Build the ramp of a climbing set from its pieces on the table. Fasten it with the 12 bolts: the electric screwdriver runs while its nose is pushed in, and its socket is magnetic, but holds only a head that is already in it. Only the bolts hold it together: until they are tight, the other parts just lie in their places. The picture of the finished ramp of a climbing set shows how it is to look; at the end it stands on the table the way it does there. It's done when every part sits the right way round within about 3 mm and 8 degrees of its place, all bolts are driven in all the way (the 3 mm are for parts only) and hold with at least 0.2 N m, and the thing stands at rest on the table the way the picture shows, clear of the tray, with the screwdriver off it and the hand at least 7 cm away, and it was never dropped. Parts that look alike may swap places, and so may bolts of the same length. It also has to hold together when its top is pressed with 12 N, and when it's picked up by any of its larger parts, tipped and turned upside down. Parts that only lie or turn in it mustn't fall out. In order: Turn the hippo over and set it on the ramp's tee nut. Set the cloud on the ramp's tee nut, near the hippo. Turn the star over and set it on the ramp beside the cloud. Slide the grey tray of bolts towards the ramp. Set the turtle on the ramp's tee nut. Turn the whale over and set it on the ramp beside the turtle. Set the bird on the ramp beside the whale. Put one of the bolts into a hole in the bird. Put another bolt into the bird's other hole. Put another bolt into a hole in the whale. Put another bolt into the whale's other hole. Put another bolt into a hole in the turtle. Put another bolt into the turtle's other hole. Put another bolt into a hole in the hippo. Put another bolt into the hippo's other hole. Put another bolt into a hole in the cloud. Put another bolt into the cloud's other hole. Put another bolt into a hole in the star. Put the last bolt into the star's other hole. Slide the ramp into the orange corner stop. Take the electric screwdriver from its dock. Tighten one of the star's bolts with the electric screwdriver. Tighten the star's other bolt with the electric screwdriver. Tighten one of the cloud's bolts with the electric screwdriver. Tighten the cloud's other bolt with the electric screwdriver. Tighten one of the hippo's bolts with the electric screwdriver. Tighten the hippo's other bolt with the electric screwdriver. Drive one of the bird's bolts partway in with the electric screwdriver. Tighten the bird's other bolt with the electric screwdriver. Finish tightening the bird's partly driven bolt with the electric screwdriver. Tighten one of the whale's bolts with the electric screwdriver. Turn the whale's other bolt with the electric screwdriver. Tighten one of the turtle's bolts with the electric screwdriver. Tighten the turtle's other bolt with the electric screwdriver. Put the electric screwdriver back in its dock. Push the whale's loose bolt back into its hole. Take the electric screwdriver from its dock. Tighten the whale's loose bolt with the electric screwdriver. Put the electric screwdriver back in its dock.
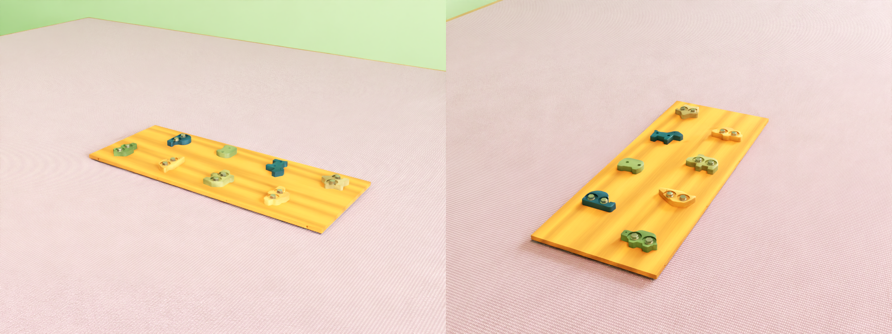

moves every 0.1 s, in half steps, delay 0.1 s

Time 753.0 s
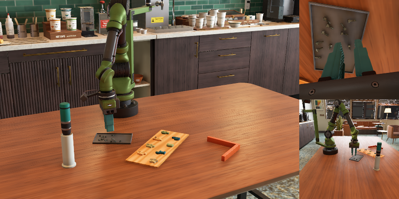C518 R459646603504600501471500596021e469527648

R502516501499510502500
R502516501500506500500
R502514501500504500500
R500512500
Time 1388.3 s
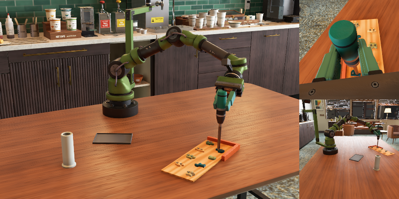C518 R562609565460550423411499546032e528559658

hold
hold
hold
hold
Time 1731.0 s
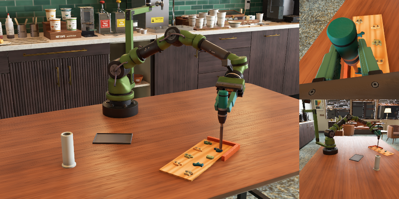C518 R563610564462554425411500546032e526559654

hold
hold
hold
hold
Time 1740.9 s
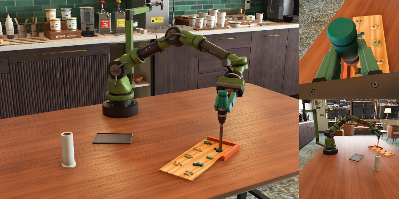C518 R563610564462554425411500545032e527559656

hold
hold
R500504500
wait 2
R501504503
hold
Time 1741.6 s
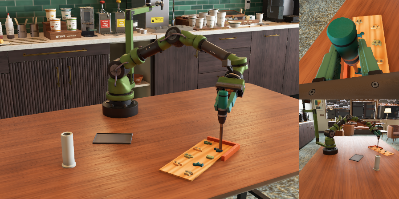C518 R563610564462553425411500546032e527560656

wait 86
R500502500
hold
R501500503
hold
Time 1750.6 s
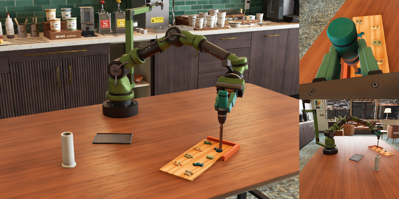C518 R563610564462553425411500546032e527560656

hold
hold
hold
hold
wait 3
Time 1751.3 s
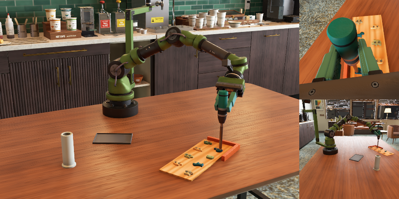C518 R563610564462553424411500546032e527560656

hold
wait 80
R502504501
R502506501
R501508503
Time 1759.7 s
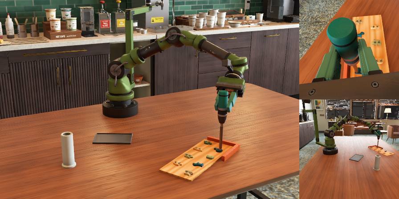C518 R563610564461553424411500546032e527560656

R499510502
R499514502
R501516503
R499514502
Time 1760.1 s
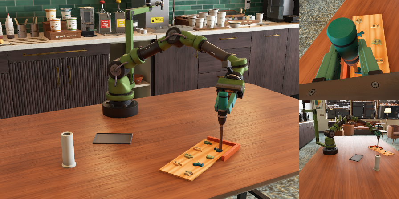C518 R563611564462553424411500545032e527560656

hold
hold
hold
hold
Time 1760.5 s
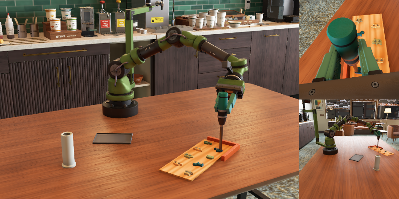C518 R563611564462553424411501545032e527560656

hold
hold
hold
hold
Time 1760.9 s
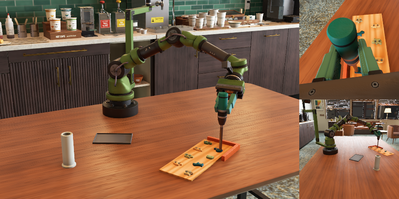C518 R563612564462553424411501545032e527560656

hold
hold
hold
hold
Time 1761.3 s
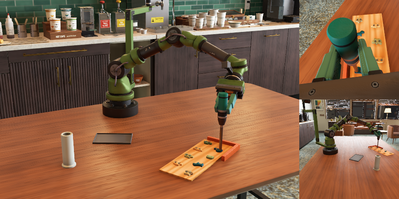C518 R563612564462553424411501545032e527560656

hold
hold
hold
hold
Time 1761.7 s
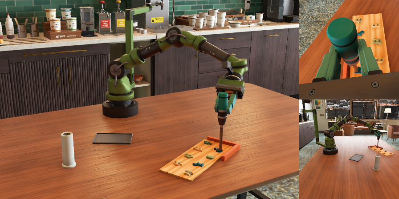C518 R563612564462553424411500545032e527560656

hold
R500504500
R500498500
R500498500
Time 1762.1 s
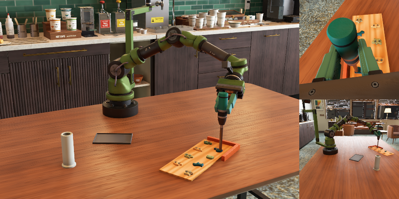C518 R563611564462553425411500545032e527560656

hold
hold
hold
hold
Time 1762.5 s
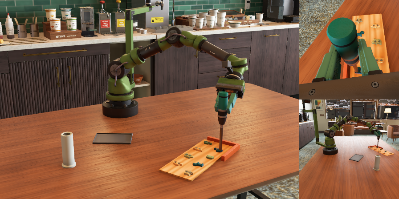C518 R563611564462553425411500545032e527560656

hold
hold
hold
hold
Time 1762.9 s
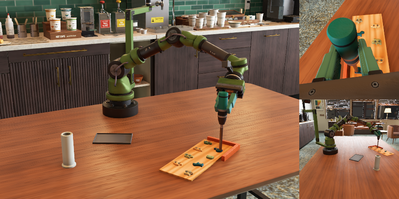C518 R563611564462553425411500545032e527560656

hold
hold
hold
hold
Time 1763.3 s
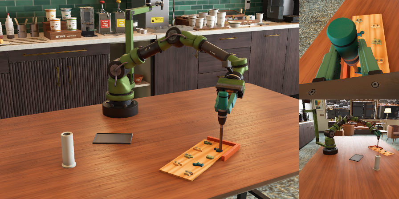C518 R563611564462553425411500545032e527560656

hold
hold
hold
hold
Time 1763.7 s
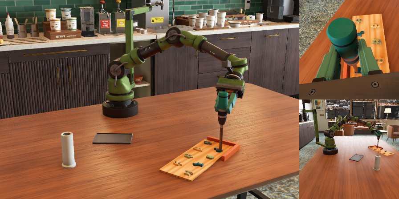C518 R563611564462553425411500545032e527560656

hold
hold
hold
hold
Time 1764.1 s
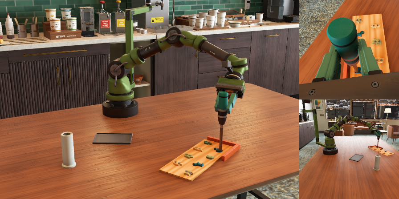C518 R563611564462553425411500545032e527560656

hold
hold
hold
hold
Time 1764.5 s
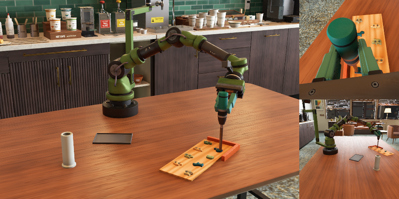C518 R563611564462553425411500545032e527560656

hold
hold
hold
hold
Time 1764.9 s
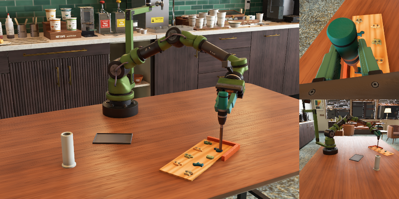C518 R563611564462553425411500545032e527560656

hold
hold
hold
hold
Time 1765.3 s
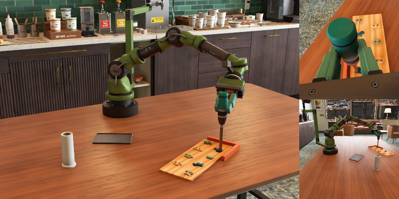C518 R563611564462553425411500545032e527560656

hold
hold
hold
hold
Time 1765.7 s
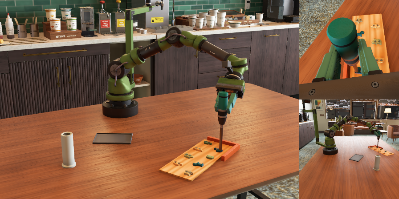C518 R563611564462553425411500545032e527560656

hold
hold
hold
hold
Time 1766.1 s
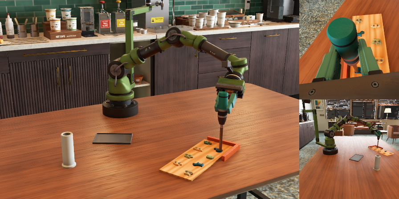C518 R563611564462553425411500545032e527560656

hold
hold
hold
hold
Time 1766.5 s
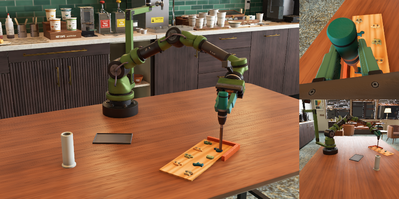C518 R563611564462553425411500545032e527560656

hold
hold
hold
hold
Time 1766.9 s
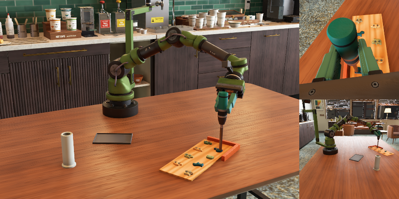C518 R563611564462553425411500545032e527560656

hold
hold
hold
hold
